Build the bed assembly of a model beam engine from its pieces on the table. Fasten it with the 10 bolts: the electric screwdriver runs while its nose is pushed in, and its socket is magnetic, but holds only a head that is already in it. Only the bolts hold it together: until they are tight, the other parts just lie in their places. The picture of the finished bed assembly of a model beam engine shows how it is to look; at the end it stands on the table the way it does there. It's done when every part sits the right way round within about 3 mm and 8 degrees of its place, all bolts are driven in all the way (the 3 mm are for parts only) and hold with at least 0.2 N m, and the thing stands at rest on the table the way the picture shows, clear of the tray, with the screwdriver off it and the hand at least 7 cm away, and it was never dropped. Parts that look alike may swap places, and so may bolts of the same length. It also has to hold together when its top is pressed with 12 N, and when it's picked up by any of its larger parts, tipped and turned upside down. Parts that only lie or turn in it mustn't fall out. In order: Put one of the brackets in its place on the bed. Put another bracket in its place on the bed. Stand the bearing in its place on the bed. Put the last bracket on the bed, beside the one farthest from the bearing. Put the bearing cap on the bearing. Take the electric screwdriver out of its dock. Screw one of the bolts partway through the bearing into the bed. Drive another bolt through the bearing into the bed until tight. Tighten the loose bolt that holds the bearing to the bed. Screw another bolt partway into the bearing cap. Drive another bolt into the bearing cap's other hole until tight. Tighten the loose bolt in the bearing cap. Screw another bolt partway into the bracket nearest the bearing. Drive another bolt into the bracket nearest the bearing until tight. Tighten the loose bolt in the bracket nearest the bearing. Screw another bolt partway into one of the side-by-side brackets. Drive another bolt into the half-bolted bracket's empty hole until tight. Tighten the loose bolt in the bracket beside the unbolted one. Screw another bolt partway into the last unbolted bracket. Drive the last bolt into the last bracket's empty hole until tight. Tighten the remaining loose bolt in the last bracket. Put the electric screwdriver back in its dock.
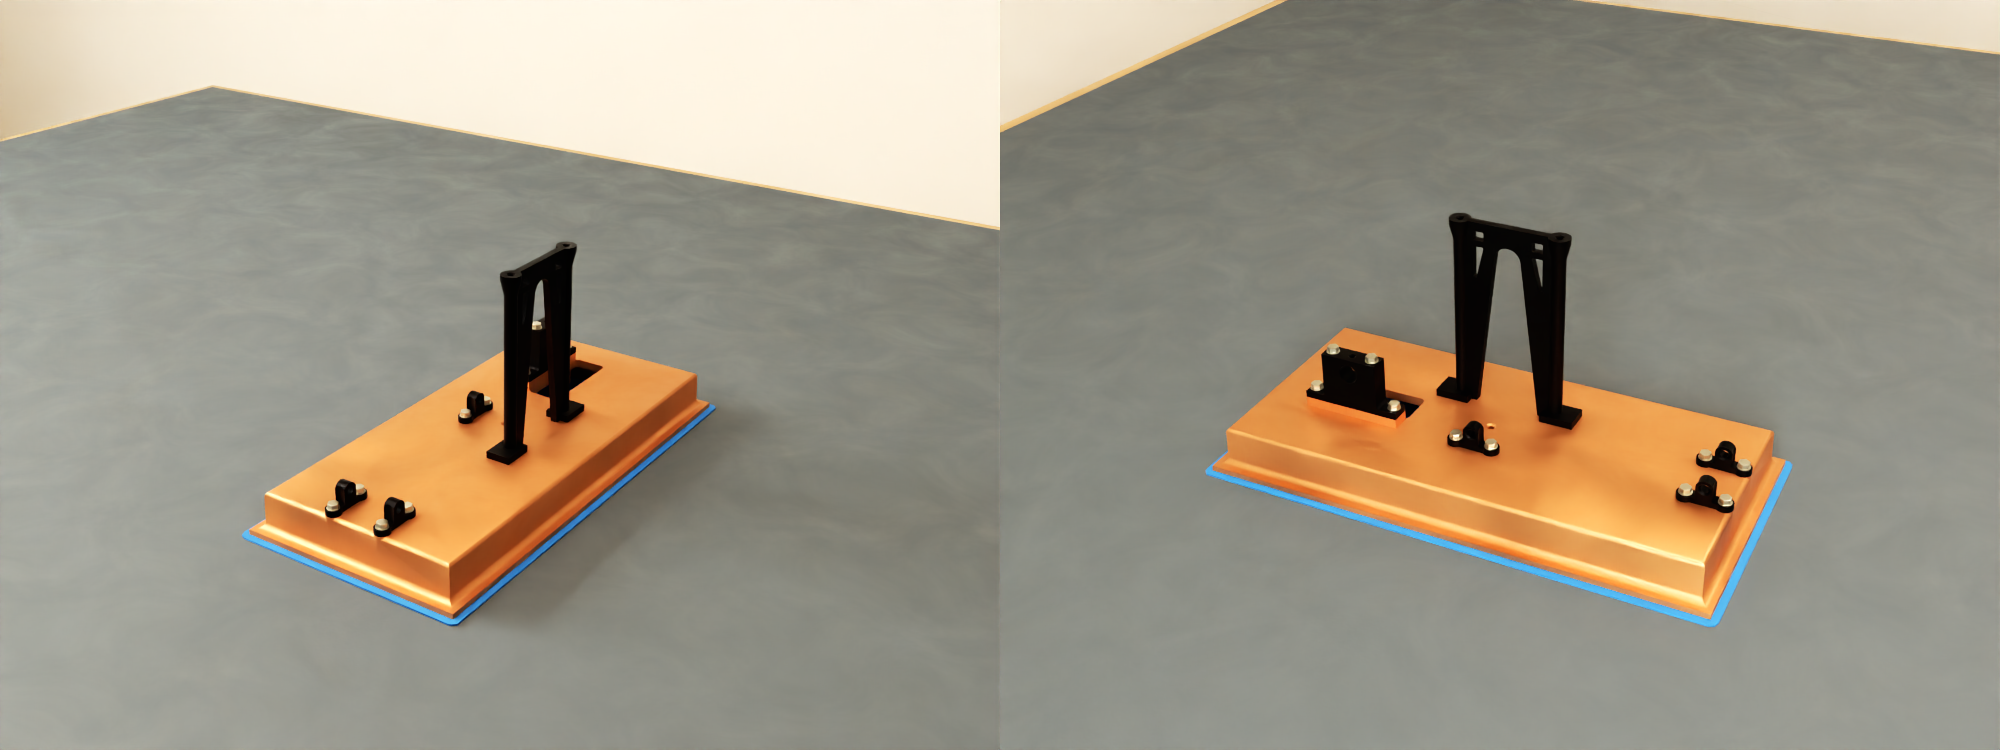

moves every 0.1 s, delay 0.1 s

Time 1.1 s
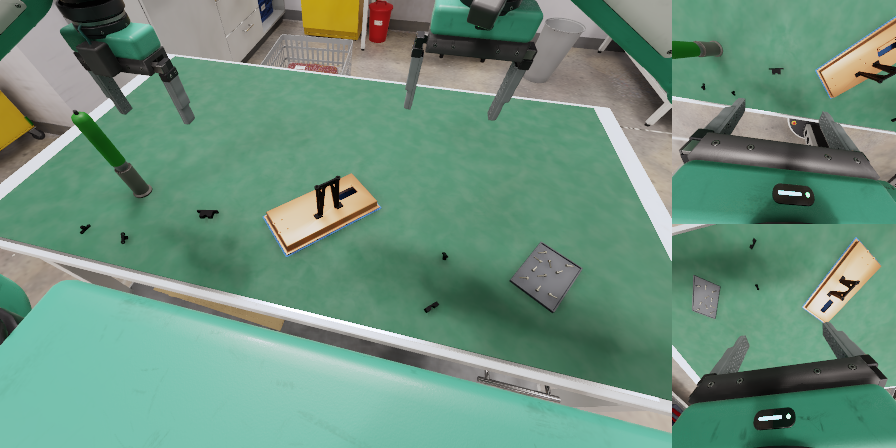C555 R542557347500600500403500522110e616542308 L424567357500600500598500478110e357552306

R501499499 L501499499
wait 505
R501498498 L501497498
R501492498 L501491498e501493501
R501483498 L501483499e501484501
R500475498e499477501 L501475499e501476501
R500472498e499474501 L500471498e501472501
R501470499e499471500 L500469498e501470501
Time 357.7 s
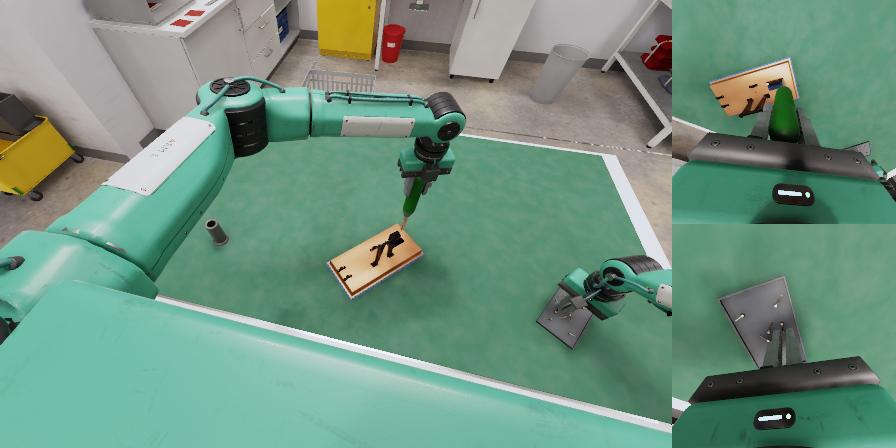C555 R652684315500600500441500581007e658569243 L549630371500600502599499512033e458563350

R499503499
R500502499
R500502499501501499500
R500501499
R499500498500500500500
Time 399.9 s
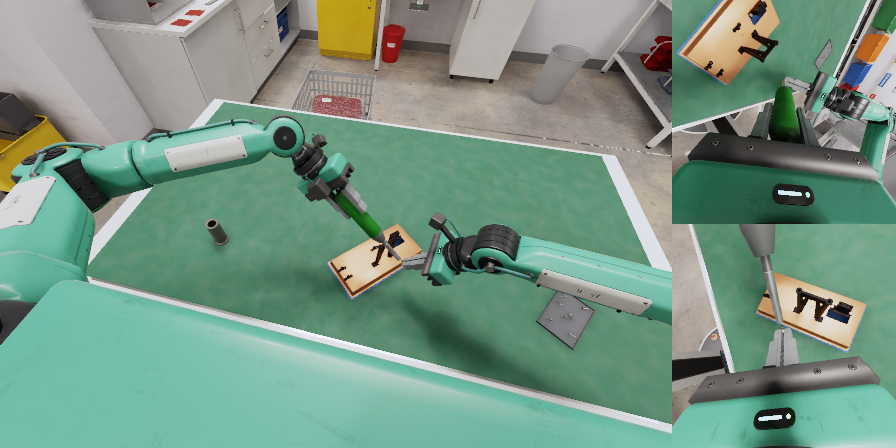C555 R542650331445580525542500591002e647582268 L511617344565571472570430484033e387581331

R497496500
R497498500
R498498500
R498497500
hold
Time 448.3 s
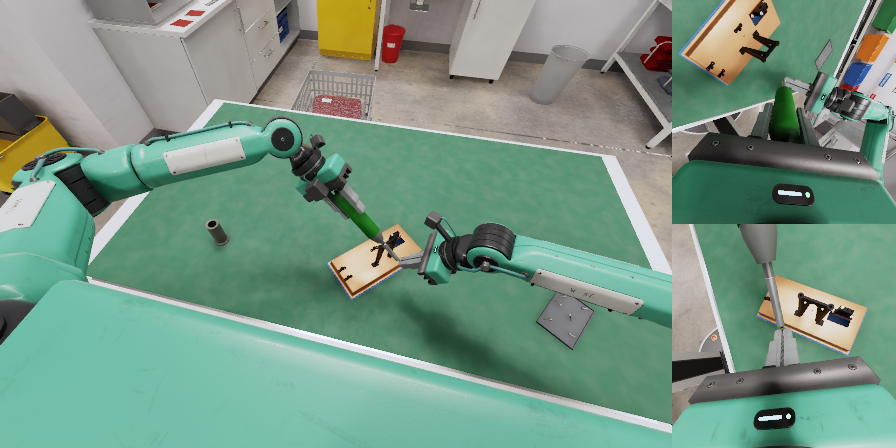C555 R540650331445580525542500591002e646585268 L510618344565571472570430484033e386583330

hold
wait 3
R498499499
hold
R498499500
R498499500
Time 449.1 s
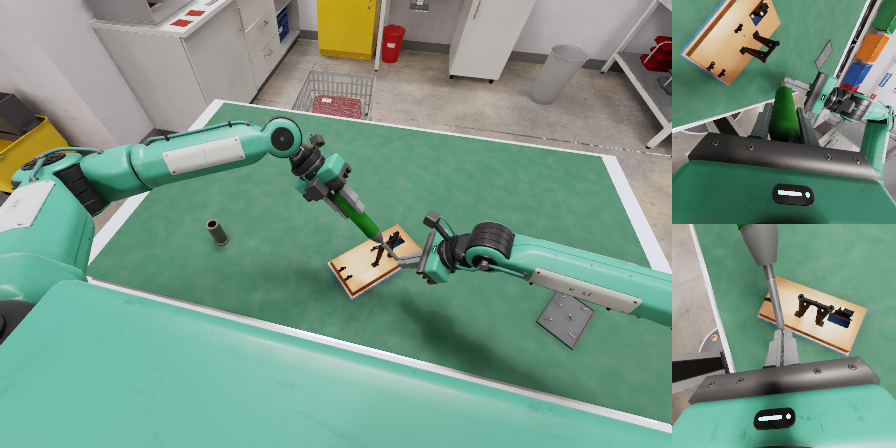C555 R540650331445580525542500591002e646585268 L510618344565571473570430484033e386583330

hold
R498498499
R498497500
R497496500
R497495500
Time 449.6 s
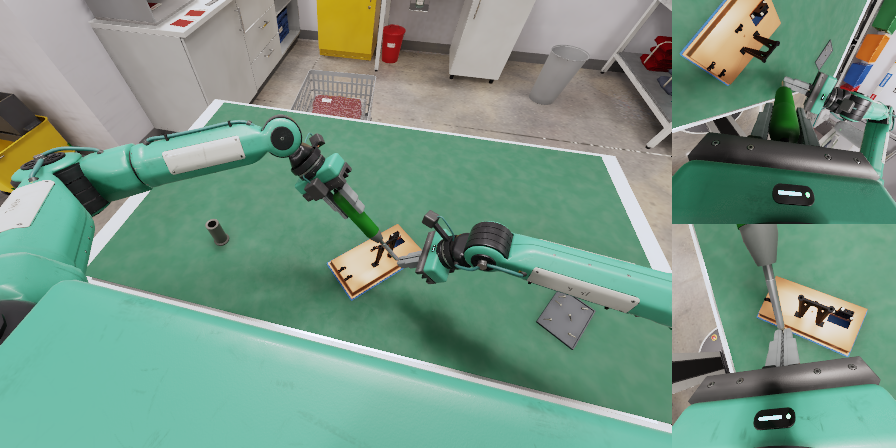C555 R539650332446580525542500591002e646585269 L510617344565571473570430484033e386583330

R496495499
R496495499
R496495500
R497494500
R498495500
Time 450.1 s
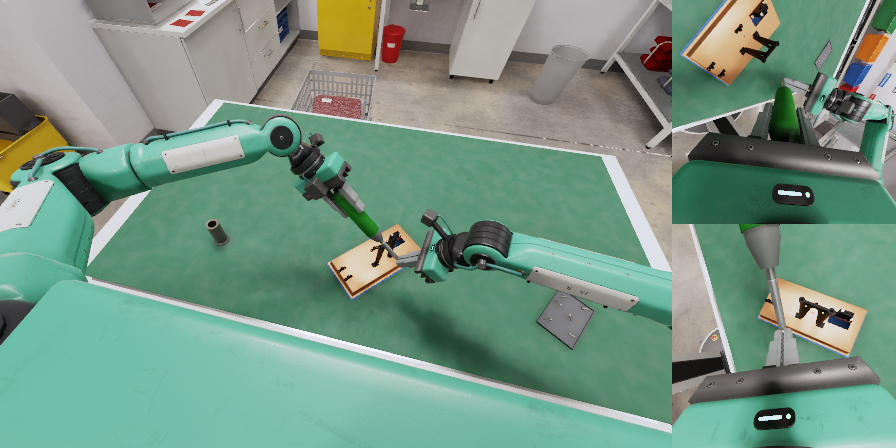C555 R539649332446580525542500591002e645585269 L510617345565571473569430484033e386583330

R499497501
R499498500
R499499499 L501500497
R500500498e500498501 Le502498503
R502500499
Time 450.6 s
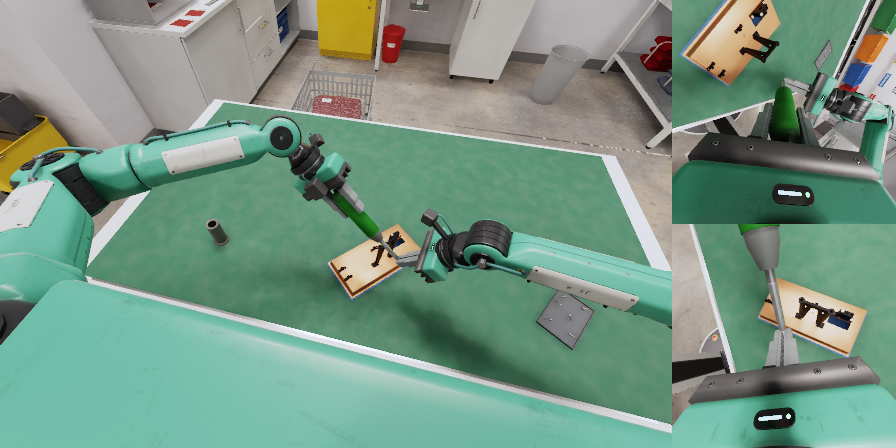C555 R539650332445580525542500591002e646584269 L510617344565571473570430484033e386582330

R502500499
R501500499
hold
hold
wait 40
R500500499500500500514
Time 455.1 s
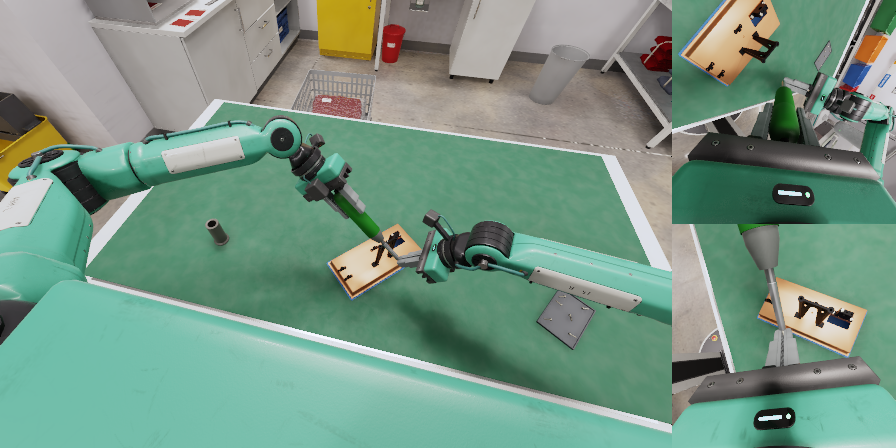C555 R539650332445580525542500591002e646584269 L510617344565571473569430484033e386582330

R500500499500500500513
hold
hold
R504496497 L498494502500500500500
R512489493 L495486508500499501500
R526488489499502499500 L501480518500498506500
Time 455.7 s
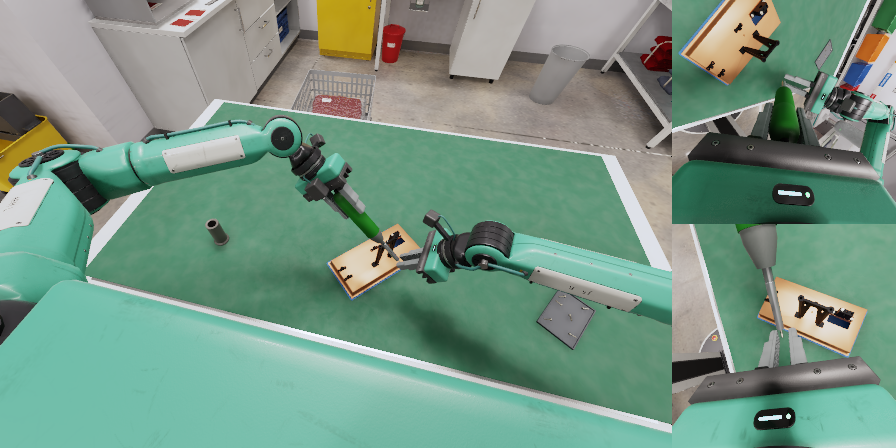C555 R541649331445580525542500591015e648582267 L510616345564571472570430484033e386581330

R540493486497506498500 L515480528500497512500
R551501486496509497500e519482465 L530485533501496517500
R555508489495511497500 L540491533502494521500
R554512491494513496503 L544496528504491524500
R553513490493514495500 L546498524506489525500
